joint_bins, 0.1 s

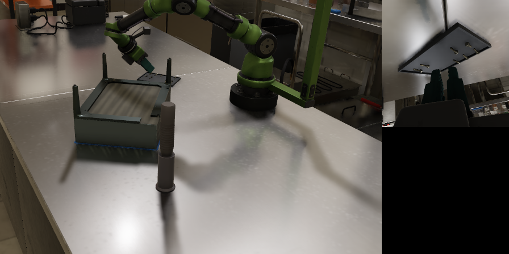R joints 10 59 -46 82 -24 93 -79, 254 -327 57, -67 -9 -73, 6 -100 7, 10. Camera 977 1098 604, -49 -75 -44, -85 52 5

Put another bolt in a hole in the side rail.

126 131 129 128 123 123 125 28
